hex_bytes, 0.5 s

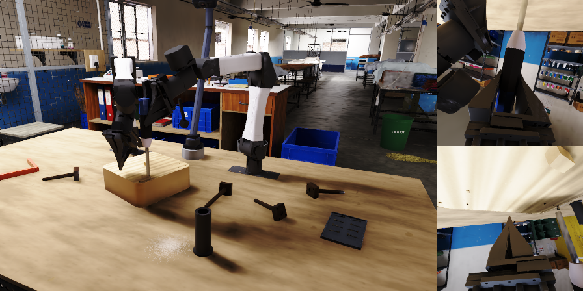R -301 355 886, -7 78 -63, 99 0 -11, 0. L -206 199 846, -72 43 -54, 61 2 -79, 34. Camera 1220, 0 30 95, 100 -2 0

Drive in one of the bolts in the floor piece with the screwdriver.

800800800802804807FFF84481480E8057F780CAF6
